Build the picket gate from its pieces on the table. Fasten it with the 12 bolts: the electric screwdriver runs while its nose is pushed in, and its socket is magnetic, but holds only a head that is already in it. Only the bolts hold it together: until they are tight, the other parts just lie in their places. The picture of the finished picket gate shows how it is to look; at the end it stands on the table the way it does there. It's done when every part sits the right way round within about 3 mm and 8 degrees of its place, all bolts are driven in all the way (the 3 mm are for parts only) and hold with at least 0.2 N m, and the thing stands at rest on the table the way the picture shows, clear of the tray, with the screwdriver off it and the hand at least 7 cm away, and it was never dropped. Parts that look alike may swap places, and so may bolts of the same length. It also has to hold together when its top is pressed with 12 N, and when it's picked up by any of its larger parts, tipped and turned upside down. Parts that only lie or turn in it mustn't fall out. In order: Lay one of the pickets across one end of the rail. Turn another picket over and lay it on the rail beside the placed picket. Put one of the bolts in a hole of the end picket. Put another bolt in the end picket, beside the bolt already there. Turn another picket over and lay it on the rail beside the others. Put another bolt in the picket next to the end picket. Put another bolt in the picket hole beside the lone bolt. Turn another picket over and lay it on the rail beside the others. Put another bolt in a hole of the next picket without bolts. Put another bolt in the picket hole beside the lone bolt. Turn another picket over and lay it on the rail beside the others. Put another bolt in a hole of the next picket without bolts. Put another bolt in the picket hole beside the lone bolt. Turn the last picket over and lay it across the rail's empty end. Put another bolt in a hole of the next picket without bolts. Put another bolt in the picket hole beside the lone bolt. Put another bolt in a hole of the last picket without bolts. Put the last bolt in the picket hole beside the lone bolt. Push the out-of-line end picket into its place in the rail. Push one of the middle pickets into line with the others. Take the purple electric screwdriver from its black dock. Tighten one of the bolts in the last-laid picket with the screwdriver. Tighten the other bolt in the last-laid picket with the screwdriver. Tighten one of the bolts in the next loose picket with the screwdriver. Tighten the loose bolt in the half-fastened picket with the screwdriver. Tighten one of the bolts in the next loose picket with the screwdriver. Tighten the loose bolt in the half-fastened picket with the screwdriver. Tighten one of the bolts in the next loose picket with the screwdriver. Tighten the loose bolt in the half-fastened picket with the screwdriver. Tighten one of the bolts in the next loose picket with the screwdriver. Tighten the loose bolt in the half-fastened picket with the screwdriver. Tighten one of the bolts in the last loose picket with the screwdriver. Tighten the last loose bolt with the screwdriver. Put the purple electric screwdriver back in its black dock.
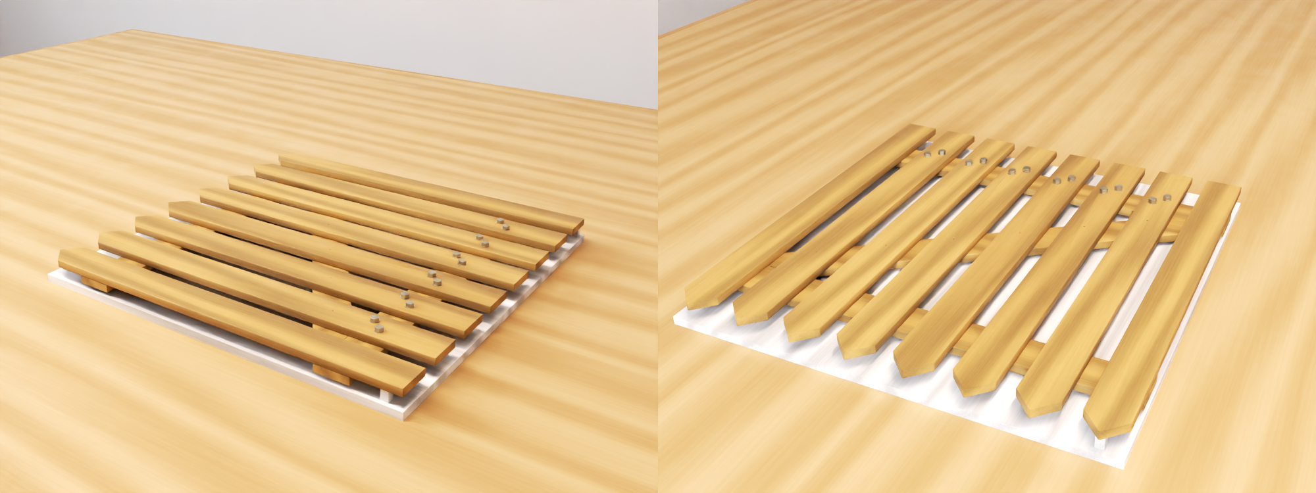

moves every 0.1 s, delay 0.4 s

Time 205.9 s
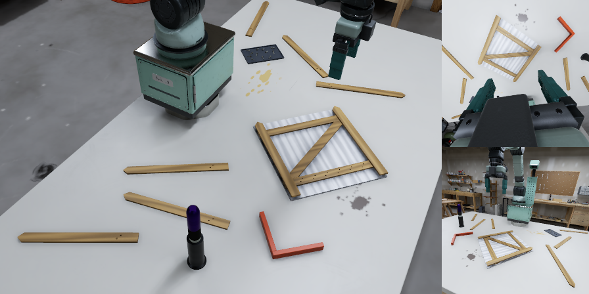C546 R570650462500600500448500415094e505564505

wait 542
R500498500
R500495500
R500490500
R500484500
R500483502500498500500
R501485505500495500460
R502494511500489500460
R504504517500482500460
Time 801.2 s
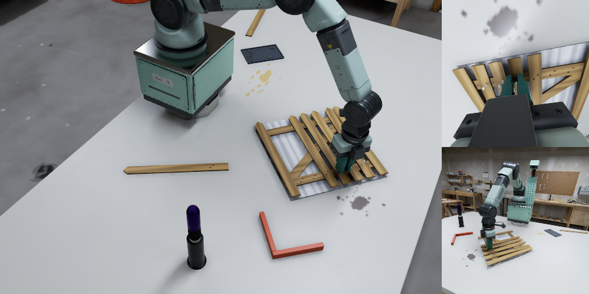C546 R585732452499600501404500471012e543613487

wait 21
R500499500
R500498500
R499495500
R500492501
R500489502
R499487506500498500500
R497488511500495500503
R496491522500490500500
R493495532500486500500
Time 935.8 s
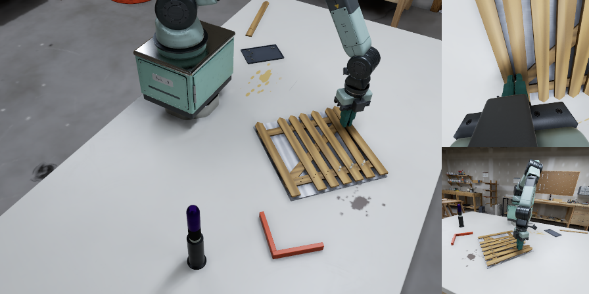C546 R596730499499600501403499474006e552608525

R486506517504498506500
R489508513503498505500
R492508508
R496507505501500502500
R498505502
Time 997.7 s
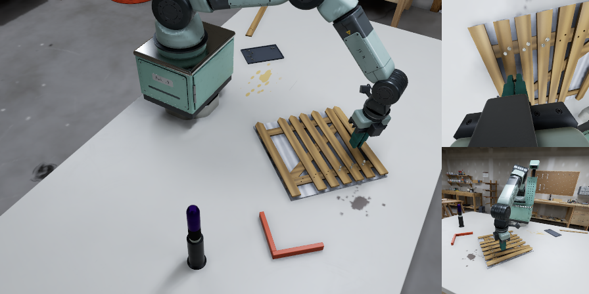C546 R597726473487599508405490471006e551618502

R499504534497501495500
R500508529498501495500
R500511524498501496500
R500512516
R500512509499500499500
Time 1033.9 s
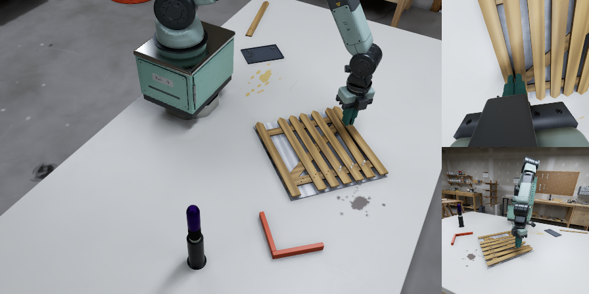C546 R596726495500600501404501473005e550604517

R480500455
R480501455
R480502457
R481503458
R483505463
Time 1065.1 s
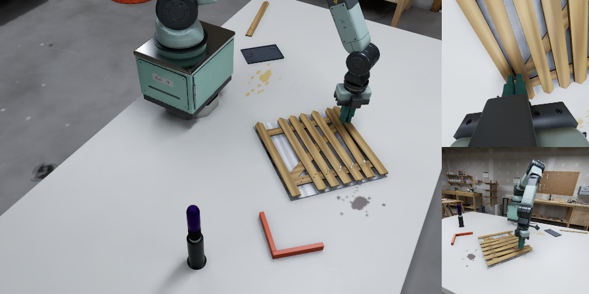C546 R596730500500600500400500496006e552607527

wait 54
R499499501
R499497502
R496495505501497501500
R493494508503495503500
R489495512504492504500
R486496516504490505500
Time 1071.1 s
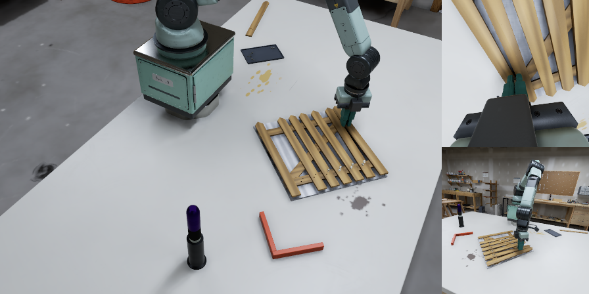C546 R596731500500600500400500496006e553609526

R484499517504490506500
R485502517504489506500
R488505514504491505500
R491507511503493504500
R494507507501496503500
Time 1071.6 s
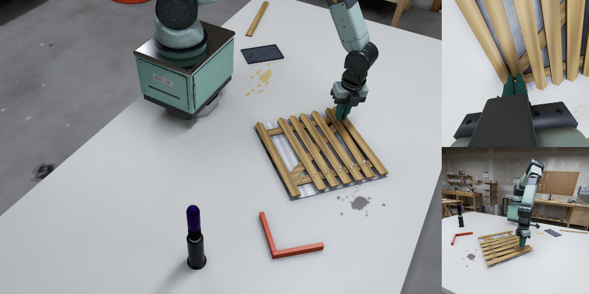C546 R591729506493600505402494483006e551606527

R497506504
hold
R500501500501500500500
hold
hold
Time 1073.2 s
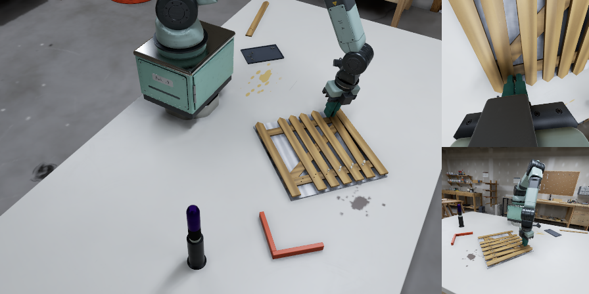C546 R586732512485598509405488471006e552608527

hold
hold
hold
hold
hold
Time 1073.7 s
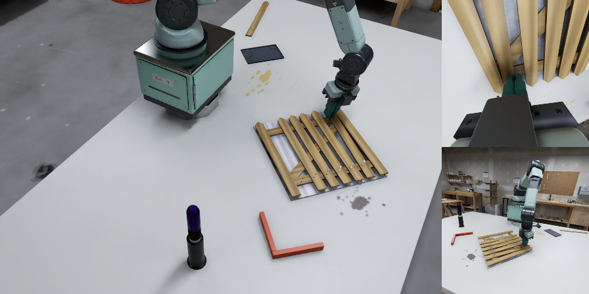C546 R586733512485598509405488471006e553609527

hold
hold
hold
R500501500
hold
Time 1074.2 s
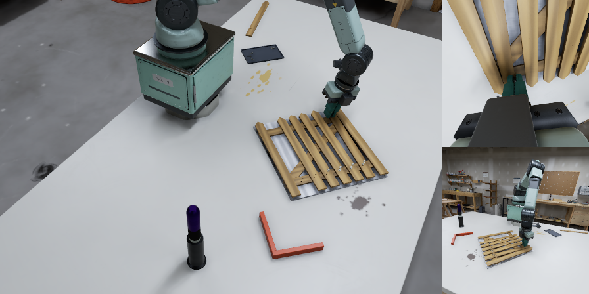C546 R586733512485598509405488471006e553609527

R500502500
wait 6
Re500500495
hold
hold
R501501500
R502501500
hold
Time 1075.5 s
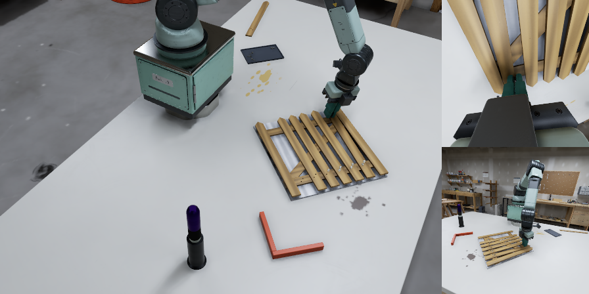C546 R586733512485598509405488471006e552609526

hold
hold
hold
hold
hold
hold
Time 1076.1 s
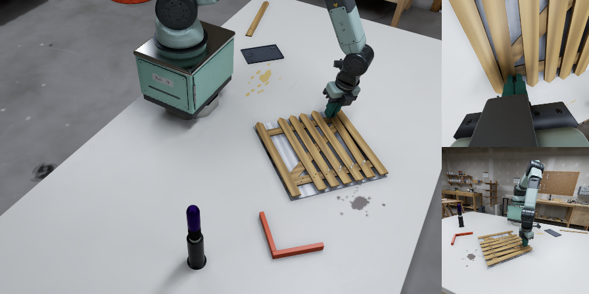C546 R586733512485598509405488471006e553609526

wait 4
R501500500
R502498499499501499500
R504494495498503498500
R508490491498506497500
R512491486497509495500
R515493481495511494500
R515498481495512494500
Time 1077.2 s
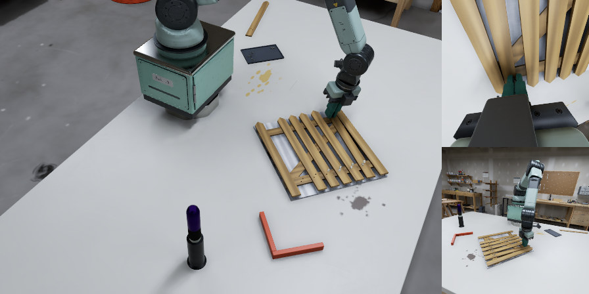C546 R587732511486599508404489473006e552608526

R515502484496511494500
R511504487496508496500
R507504491497505497500
R503503496
hold
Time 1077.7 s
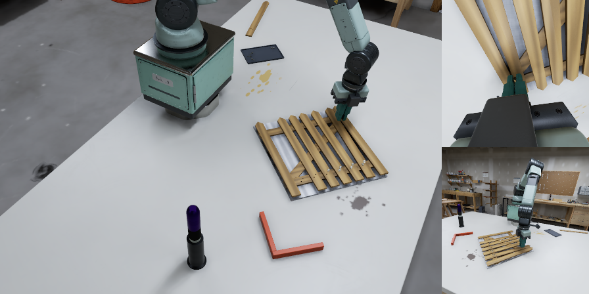C546 R593729503496600503401496490006e552607526

hold
hold
hold
hold
hold
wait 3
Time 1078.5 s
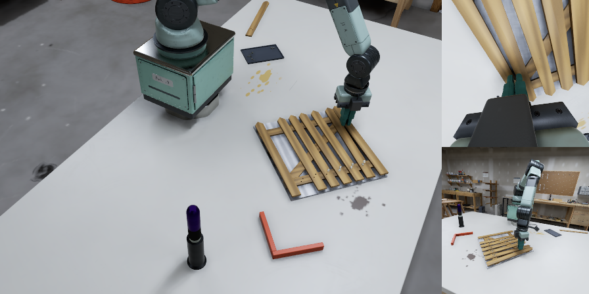C546 R596731500500600500400500496006e552608525

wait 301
R501502500
R501504500500501500500
R501505499
R501505498500501500500
hold
hold
R500500500
hold
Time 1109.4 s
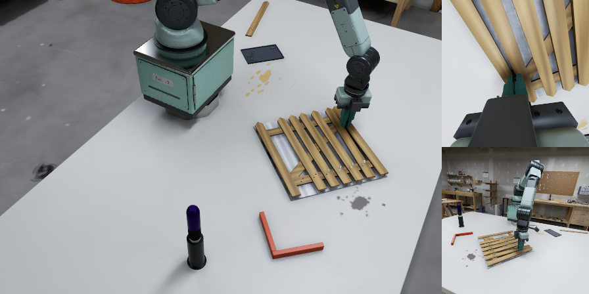C546 R596732499499600500400499497006e553610525

hold
hold
hold
hold
R500500500500500500507
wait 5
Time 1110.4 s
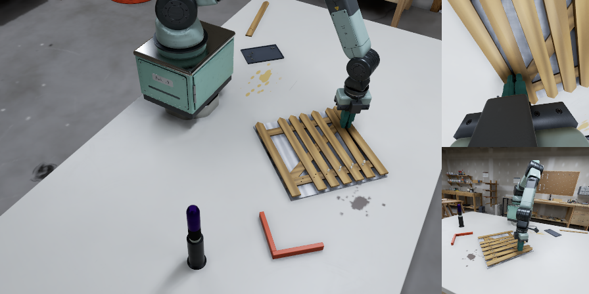C546 R596733499499600500400499497012e553610525

hold
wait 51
R500500498
R500501495
R500502493
R500502492501500500500
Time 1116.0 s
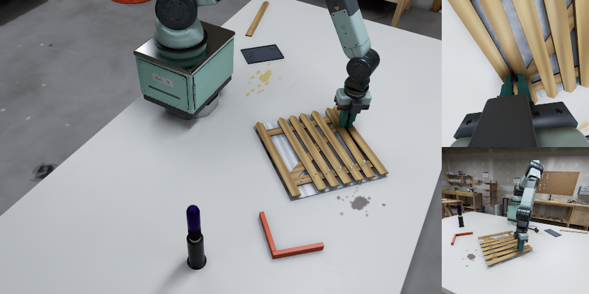C546 R596733499499600500400499497013e553610525

R500501494
hold
hold
hold
hold
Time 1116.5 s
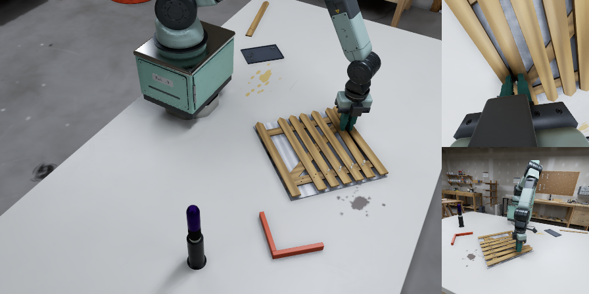C546 R597734496500600501400500497013e553611522

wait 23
R500500500500500500497
R500500500500500500496
hold
R500500500500500500497
hold
hold
hold
hold
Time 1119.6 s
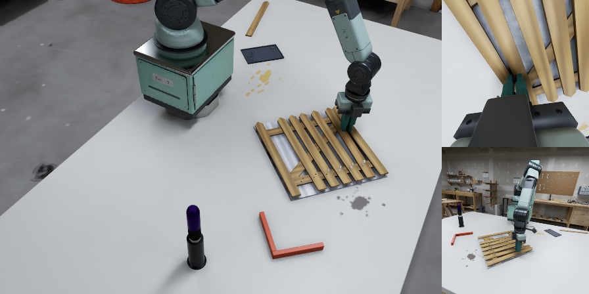C546 R597734496499600501400500497008e553611522

R500500500500500500508
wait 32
R500500500500500500506
R500499500
R500498500
R500495500
R500492500
R500490500
R500488501
R499488499
R497488495
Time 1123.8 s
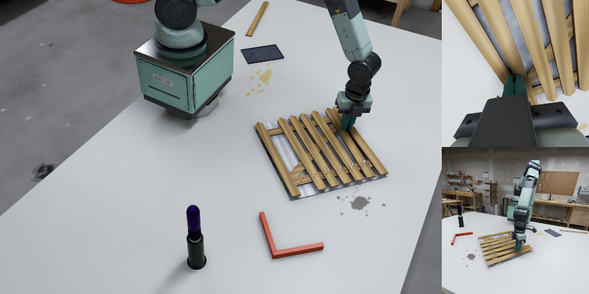C546 R596732496499600501400500497005e553610522

R494490487500498500500
R491492479500497500500
R487495470500495500500
R483498462500494500500
R480500457500493500500
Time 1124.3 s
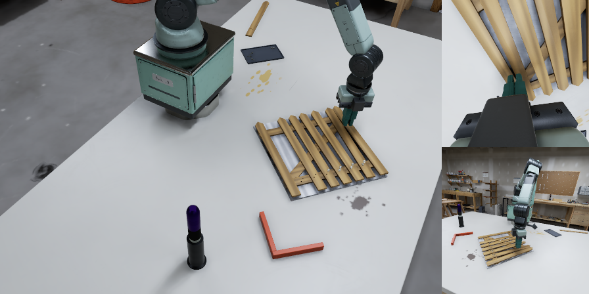C546 R596727495500600501400500497005e551606523

R478499456500493500500
R477498454500493500500
R478499453500493500500
R480502455500494500500
R481504457500494500500
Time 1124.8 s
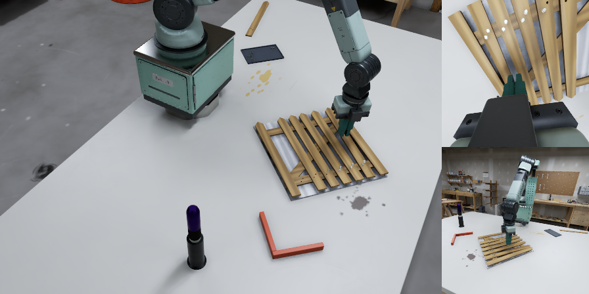C546 R587725477500600501401500487005e547603507

R485506463499495500500
R488507473499496500500
R492507483500497500500
R496507491
R499505497
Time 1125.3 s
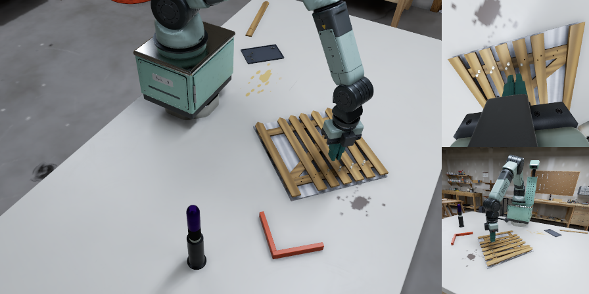C546 R577725455500600501403500476005e542604493

hold
hold
hold
hold
hold
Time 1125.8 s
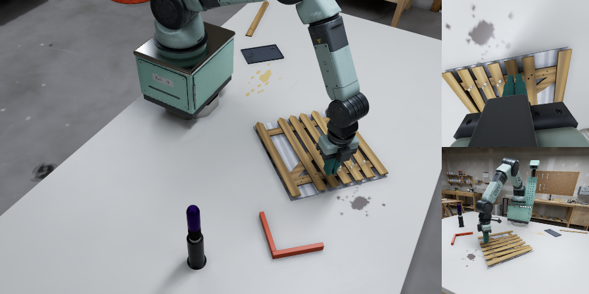C546 R574728447499600501404500472005e540608487

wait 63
R500502500
R501503500
R501504499
R501504499
hold
hold
hold
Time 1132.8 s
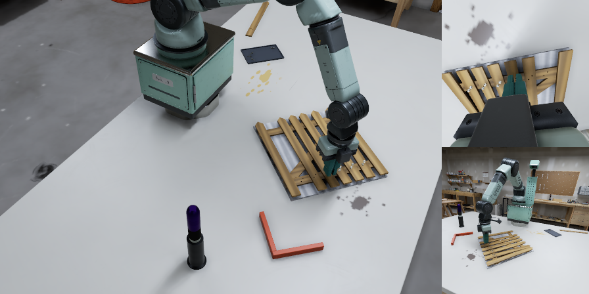C546 R574729447499600501404500472005e540608486

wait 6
R500501500
R500502500
R500503500
R500503500
R500503500
R500503500
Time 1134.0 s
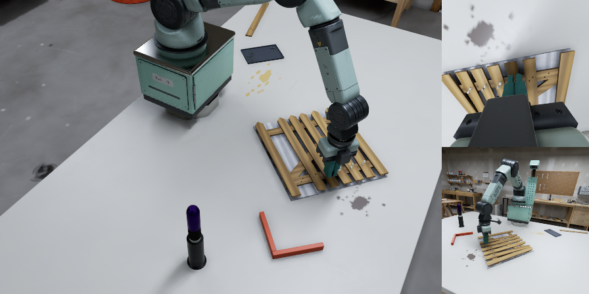C546 R574730446499600501404500472005e541609486

R500503500
R500503500
R500503500
R500503500
R500504500
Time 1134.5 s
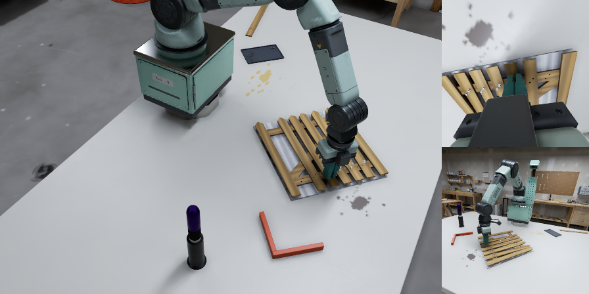C546 R574732446499600501404500472005e541610486

hold
R500503500
hold
hold
hold
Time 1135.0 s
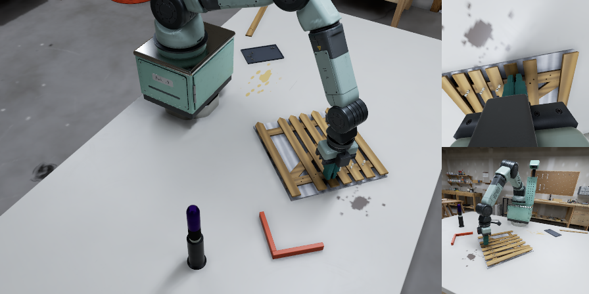C546 R574733446499600501404500472005e541611485

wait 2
Re497500496
hold
R500502500
R500501501
R500500501
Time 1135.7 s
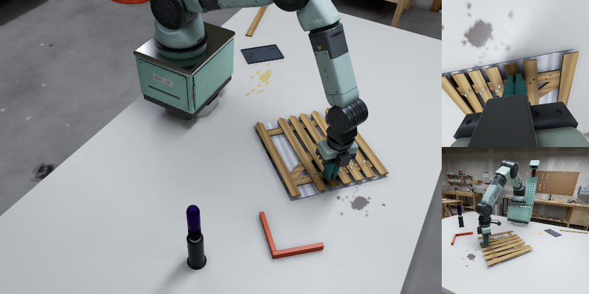C546 R574733446499600501404500472005e541611485

R500499501
R500499501500500500514
R500499500500500500506
R500500500
hold
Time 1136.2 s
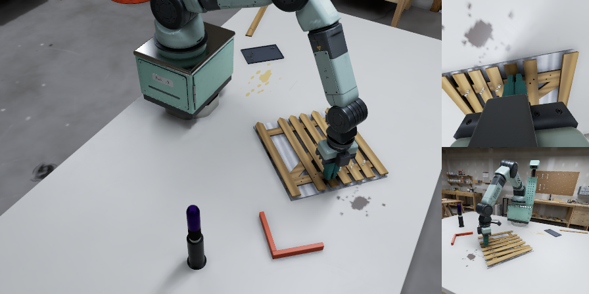C546 R574733446499600500404500472005e540610485

hold
hold
hold
hold
hold
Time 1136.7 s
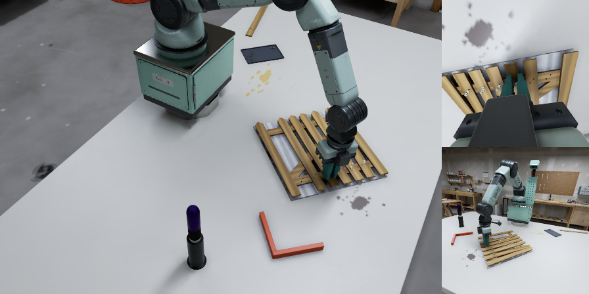C546 R574732447499600500404500472011e540610485

hold
hold
hold
hold
hold
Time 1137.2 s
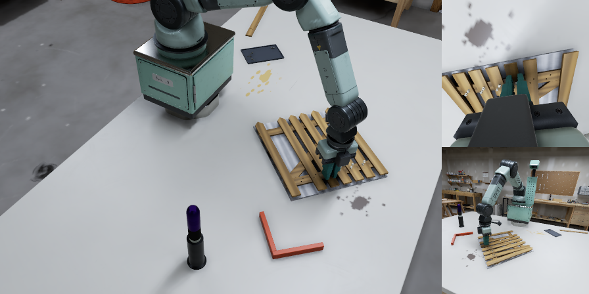C546 R574732447499600500404500472011e540610485

hold
hold
hold
hold
hold
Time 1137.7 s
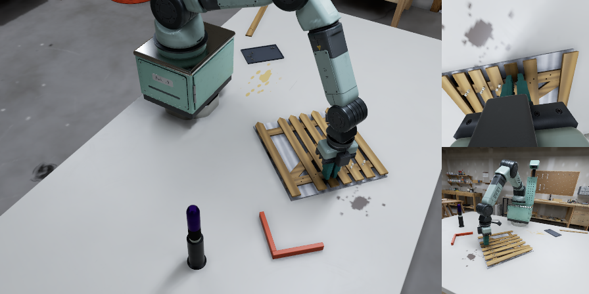C546 R574732447499600500404500472011e540610485

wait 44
R500499500
R500496500
R500492500
R500487499
R499483501500499500500
R498480505500497500500
R497482513500495500533
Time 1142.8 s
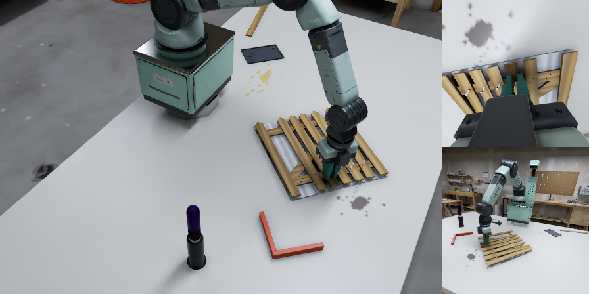C546 R574731447500600500404500472011e540609485

R495488524499492499500
R493492534498487499500
R490496542498484499500
R489499548498483499500
R488500549498482499500
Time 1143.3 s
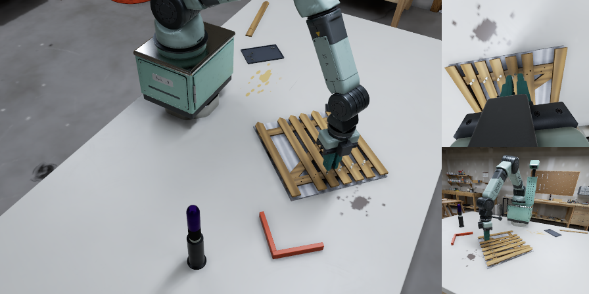C546 R573723449500600500405500468011e538602488

R488501551499481499500
R488501549499482499500
R489501550499482498500
R489501550498482498500
R489502552498482498500
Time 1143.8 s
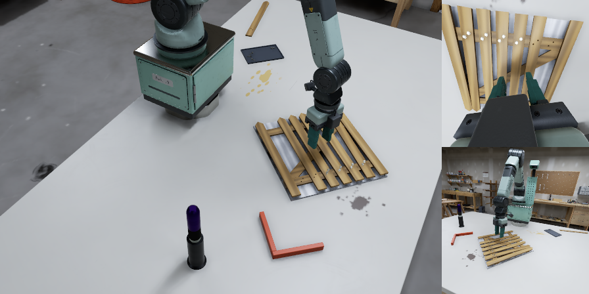C546 R568721471503600497418500443044e536591498

R490502551499482498500
R489501552499481498500
R489500549499482498500
R488500549500482498500
R488501551500481497500
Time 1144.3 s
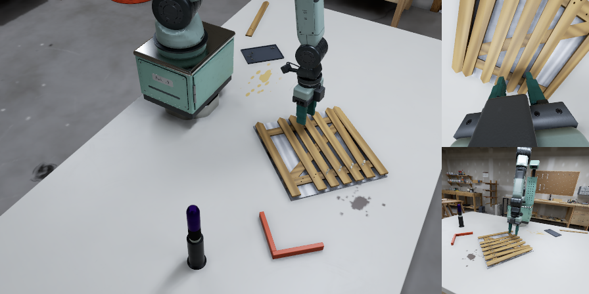C546 R562722498507600495441500419044e536586511

R488502551500481497500
R488502550500482498500
R487502550500482498500
R488502549500482497500
R489503551500482497500
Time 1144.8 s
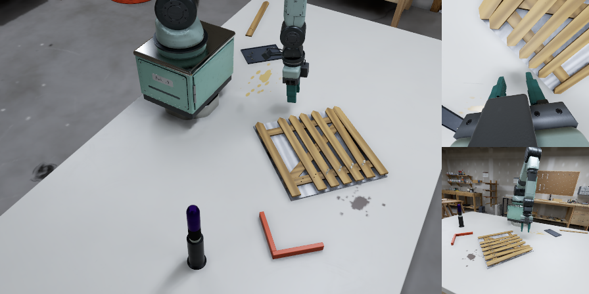C546 R556722527514599497475501403044e537583532

R490503551500482497500
R490502549501482497500
R488502548501481497500
R488502549501482497500
R488501550501482498500
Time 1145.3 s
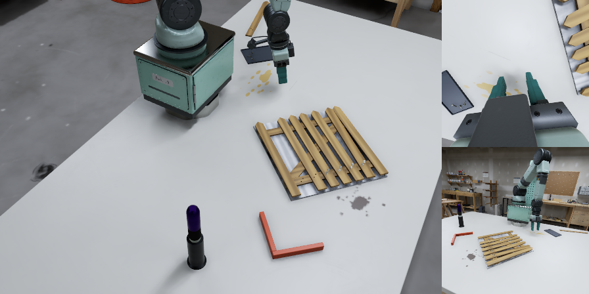C546 R549724554519598502508501400044e534585553

R489499550501482498500
R489498549501481497500
R489498550501481497500
R489500549501482498500
R488501551502482498500
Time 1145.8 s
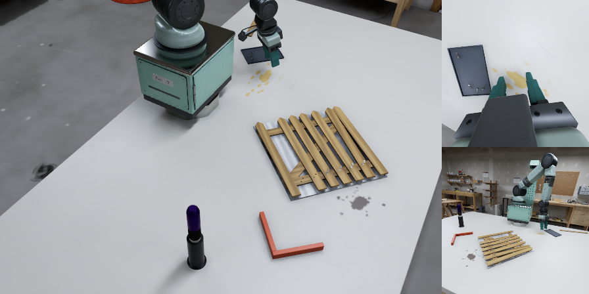C546 R544724577521597510538501407044e528586568

R488501550502482498500
R488501550502481498500
R489502548502482499500
R489502549503482499500
R489501548503482499500
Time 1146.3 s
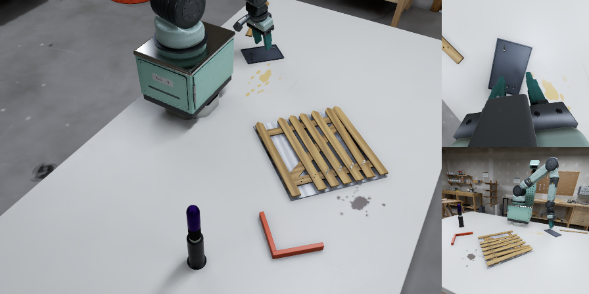C546 R538724604521596518566500425044e517587582

R489502546502483499500
R491505539502485499500
R493509529502489499500
R495512519501493499500
R497512510501496500500
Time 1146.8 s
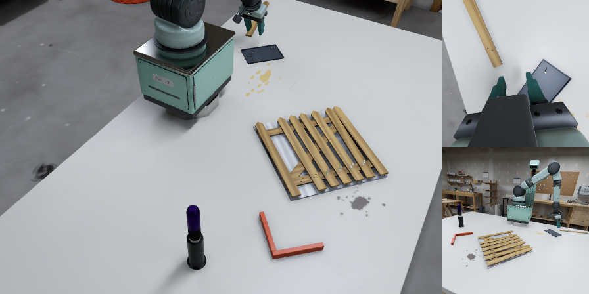C546 R532725630515595528587500451044e512591591

R499510503
R501507500
R500503500
hold
hold
